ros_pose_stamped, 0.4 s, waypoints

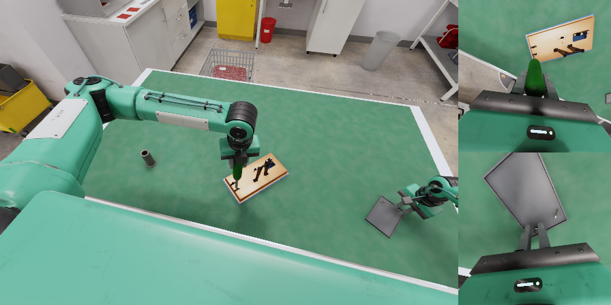R 522 -586 25, 0 0 -100, 82 57 0, 15. L 450 64 240, 3 1 -100, 35 -94 0, 33. Base. Camera 126 15 773, 56 14 -82, 23 -97 0
right_pose: {position: {x: 0.5217, y: -0.5863, z: 0.0246}, orientation: {x: 0.466, y: 0.885, z: 0.000, w: 0.002}}
right_gripper: {position: 0.0150}
left_pose: {position: {x: 0.4502, y: 0.0636, z: 0.2396}, orientation: {x: -0.984, y: -0.176, z: -0.014, w: 0.001}}
left_gripper: {position: 0.0332}
base: {forward: 0.0000, left: 0.0000, turn_left: 0.000}

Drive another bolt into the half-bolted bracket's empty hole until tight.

right_pose: {position: {x: 0.5213, y: -0.5854, z: 0.0182}, orientation: {x: 0.467, y: 0.885, z: 0.000, w: 0.002}}
left_pose: {position: {x: 0.4503, y: 0.0636, z: 0.2407}, orientation: {x: -0.984, y: -0.176, z: -0.014, w: 0.001}}
left_gripper: {position: 0.0235}
